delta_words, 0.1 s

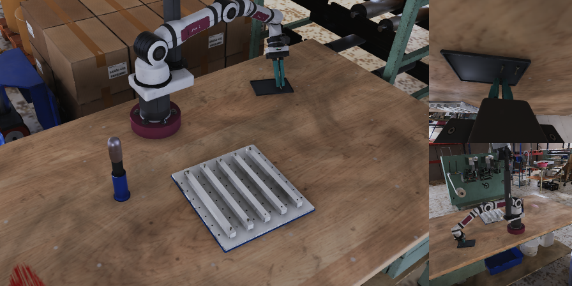R 278 946 1455, 14 81 -57, 97 0 23, 6. Camera 968, 2 65 76, 100 -3 0

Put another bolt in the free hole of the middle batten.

R right 1 up 10 close 6
